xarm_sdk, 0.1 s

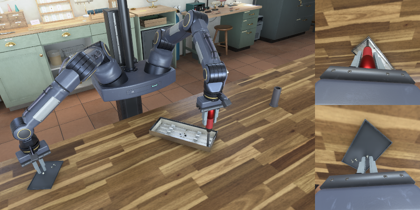R 390 -594 30, -6 -1 -100, 23 -97 -1, 10. L 625 93 161, -5 1 -100, -17 -99 0, 35. Base. Camera 1233 -435 742, -76 37 -53, 46 89 -6
right.set_servo_cartesian([390.0, -593.6, 30.0, -179.6, 3.2, 13.4])
right.set_gripper_position(77)
left.set_servo_cartesian([624.6, 92.7, 161.4, -179.9, 3.1, -9.5])
left.set_gripper_position(270)
base.move(0.0, 0.0, 0.0)

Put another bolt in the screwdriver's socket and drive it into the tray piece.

right.set_servo_cartesian([382.7, -595.6, 31.7, -180.0, 3.4, 13.4])
right.set_gripper_position(101)
left.set_servo_cartesian([624.7, 92.6, 160.0, -180.0, 3.1, -9.5])
left.set_gripper_position(193)
base.move(0.0, -0.2, 0.0)
